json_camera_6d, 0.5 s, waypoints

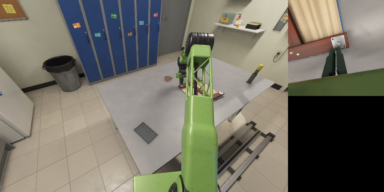R 387 -117 1207, 9 85 52, -89 30 -34, 6. Base. Head -5 42. Camera 748, 0 -74 -67
{"arm": {"position": [0.387, -0.117, 1.207], "rotation": [0.443, 0.431, -0.786, -0.892, 0.302, -0.337], "gripper": 0.006}, "base": [0.000, 0.000, 0.000], "head": [-0.089, 0.733]}

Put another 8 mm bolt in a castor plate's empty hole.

{"arm": {"position": [0.387, -0.119, 1.206], "rotation": [0.443, 0.433, -0.785, -0.892, 0.301, -0.337], "gripper": 0.000}, "base": [0.000, 0.000, 0.000], "head": [-0.086, 0.734]}
